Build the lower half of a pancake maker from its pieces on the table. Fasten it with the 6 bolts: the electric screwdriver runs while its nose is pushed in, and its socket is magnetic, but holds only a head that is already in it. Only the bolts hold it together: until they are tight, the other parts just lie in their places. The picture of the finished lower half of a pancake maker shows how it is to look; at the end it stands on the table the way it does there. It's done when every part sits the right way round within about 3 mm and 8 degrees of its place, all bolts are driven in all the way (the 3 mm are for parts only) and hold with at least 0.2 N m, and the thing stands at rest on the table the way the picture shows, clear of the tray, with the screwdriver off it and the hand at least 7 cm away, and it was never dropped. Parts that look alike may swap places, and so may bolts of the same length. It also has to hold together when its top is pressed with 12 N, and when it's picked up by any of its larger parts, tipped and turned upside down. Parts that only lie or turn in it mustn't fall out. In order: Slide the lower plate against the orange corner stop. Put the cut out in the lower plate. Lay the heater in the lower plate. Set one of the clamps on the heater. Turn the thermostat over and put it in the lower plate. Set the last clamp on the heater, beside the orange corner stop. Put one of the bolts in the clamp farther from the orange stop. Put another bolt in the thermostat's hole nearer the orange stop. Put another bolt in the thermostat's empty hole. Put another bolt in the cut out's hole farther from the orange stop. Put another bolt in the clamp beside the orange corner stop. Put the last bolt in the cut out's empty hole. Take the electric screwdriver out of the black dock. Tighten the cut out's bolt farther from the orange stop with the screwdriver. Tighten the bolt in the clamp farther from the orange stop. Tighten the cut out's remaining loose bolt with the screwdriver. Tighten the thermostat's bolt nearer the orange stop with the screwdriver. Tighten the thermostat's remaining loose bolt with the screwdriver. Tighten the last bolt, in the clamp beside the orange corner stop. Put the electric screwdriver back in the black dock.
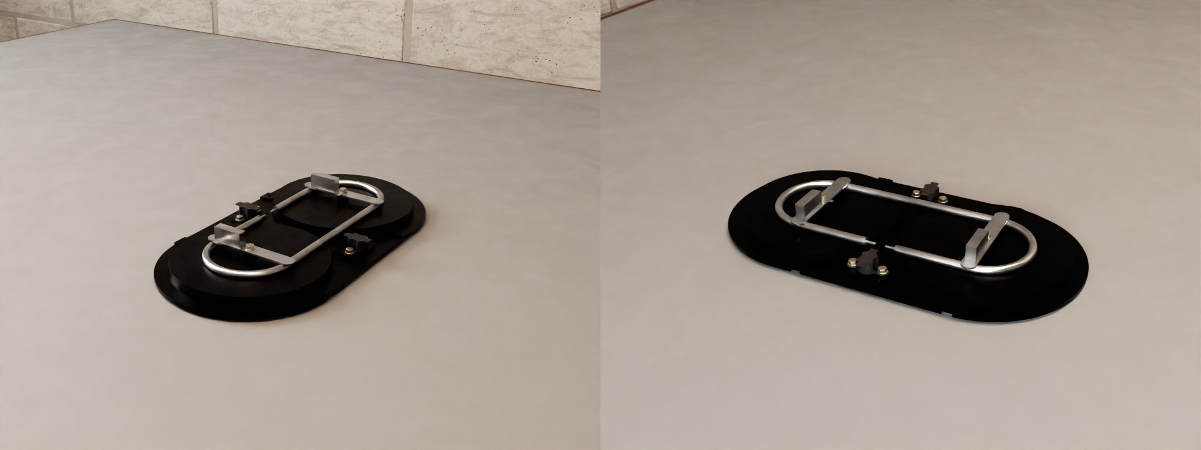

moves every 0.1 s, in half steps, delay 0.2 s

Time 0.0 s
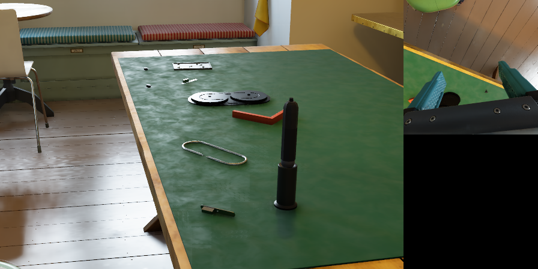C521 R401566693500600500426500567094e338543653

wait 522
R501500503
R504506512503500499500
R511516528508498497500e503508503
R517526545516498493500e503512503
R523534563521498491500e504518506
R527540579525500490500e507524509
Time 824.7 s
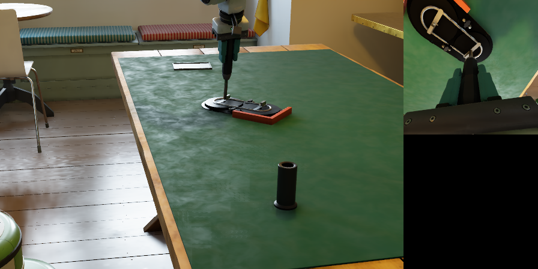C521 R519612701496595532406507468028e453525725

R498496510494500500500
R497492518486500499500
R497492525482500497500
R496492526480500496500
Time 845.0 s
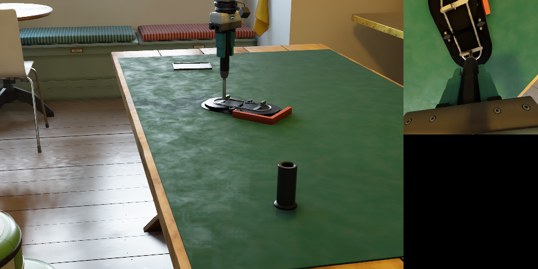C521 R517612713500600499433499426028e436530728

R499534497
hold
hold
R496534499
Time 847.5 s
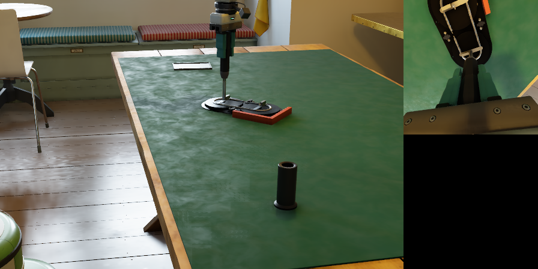C521 R517612713500600499433499426028e436530728

hold
R498532499
R498528499
R500522496503500499500
R505514493506500502500
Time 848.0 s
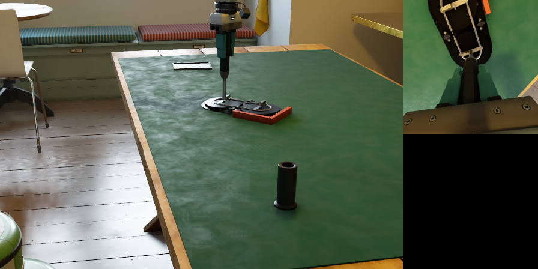C521 R517612713500600499433499426028e436530728

R513508484513500511500e540506490
R522504476519500518500
R531504469525500525500
R537508465528500528500
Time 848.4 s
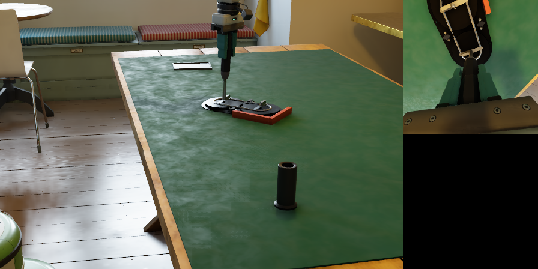C521 R519612712496600503433500426028e440530727

R535510466528500528500
R530506473524502522500
R516494487513502511500
R503478497503504499500
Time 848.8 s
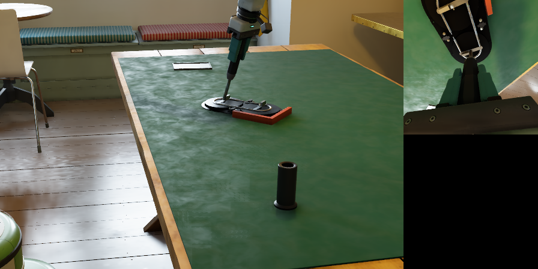C521 R526613704474594524433500426028e468529717

R493468508491512490500
R490466515481522482500
R493470523474534479500
R501476530469544479500
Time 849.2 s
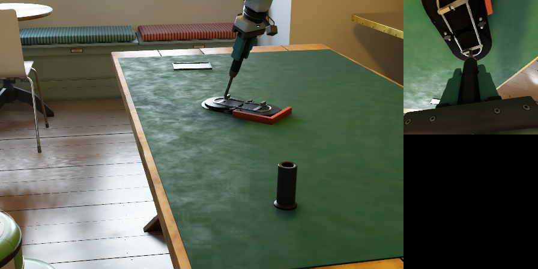C521 R527609704477594524428501430028e462525721

R517488533470546482500
R532496534473542485500
R545504528480532490500
R551508522487520495500
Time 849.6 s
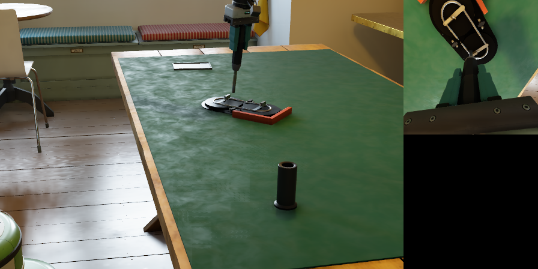C521 R528605710495599510413500451028e451523726

R544512513493510497500
R533510509
R518504505
R508500501
